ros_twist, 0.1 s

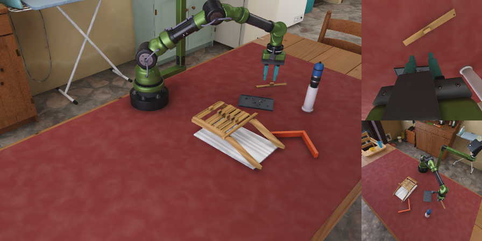R 304 454 72, 0 -1 -100, 79 61 0, 32. Camera 985 -755 771, -59 56 -58, 69 73 1

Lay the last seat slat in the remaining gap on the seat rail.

twist: {linear: {x: -0.023, y: 0.157, z: -0.039}, angular: {x: -0.01, y: -0.02, z: 0.81}}
gripper: {position: 0.032}
